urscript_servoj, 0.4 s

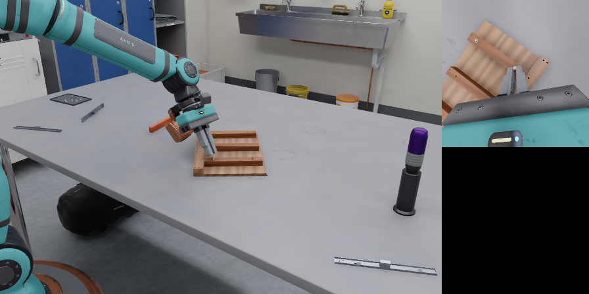R joints -5 -1 120 -36 60 -82, 626 -66 47, 12 -50 -86, -97 -26 2, 6. Base. Camera 89 -969 526, 49 77 -41, 84 -54 -1
servoj([-0.0834, -0.0099, 2.1015, -0.6228, 1.0517, -1.4380])
rq_move(241)
set_base([0.000, 0.000, 0.0000])

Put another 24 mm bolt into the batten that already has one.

servoj([-0.0847, -0.0086, 2.1034, -0.6240, 1.0490, -1.4347])
rq_move(255)
